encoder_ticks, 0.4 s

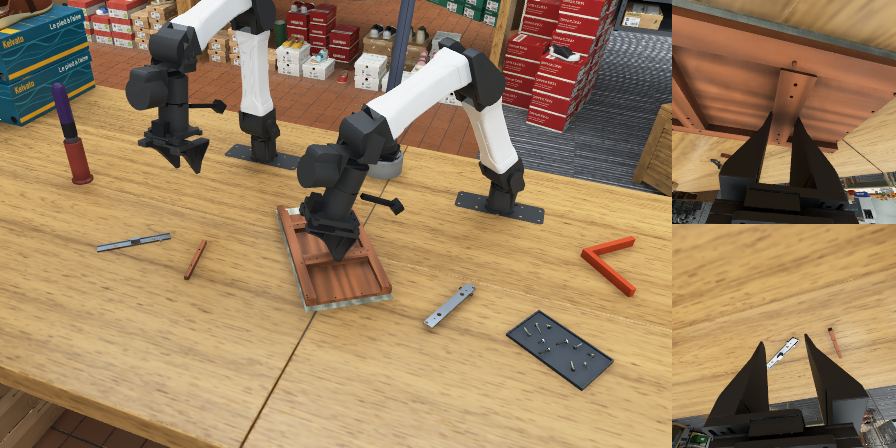R joints -8 1 104 63 89 -4, 339 -338 115, 20 0 -98, 7 100 1, 48. L joints 38 30 85 46 84 -16, 402 24 38, 19 -28 -94, 83 56 0, 27. Camera 1211 289 725, -77 -26 -59, -34 94 3
1958,2056,3236,2769,3057,2005,48,2485,2394,3011,2575,3008,1860,27

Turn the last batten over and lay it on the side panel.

1958,2056,3236,2769,3057,2005,48,2485,2394,3020,2564,3006,1860,17
